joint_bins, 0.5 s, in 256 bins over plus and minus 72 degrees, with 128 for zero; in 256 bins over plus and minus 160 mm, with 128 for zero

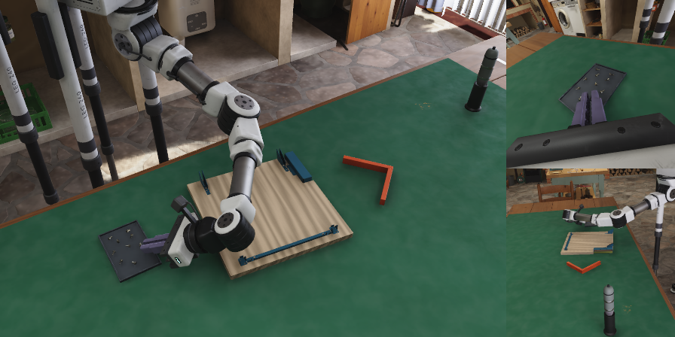R joints 5 72 82 64 48 97 94, 556 -430 39, -86 -21 -47, -24 97 0, 6. Torso joints 546. Base. Camera 1080 -940 896, -34 66 -67, 89 46 0

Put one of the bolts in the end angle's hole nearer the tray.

125 140 131 126 122 131 102 15 130 128 128 128
